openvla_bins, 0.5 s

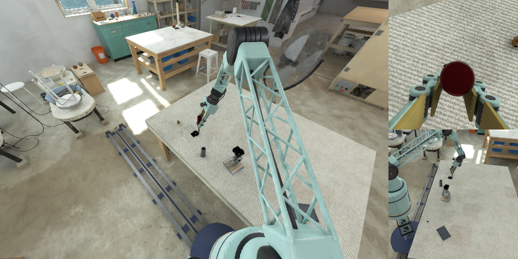R 45 -52 1180, -38 67 64, -26 -74 62, 34. Base. Head 12 50. Camera 1014, 0 -64 -77

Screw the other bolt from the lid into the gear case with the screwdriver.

128 128 128 128 128 128 29 128 128 128 128 128
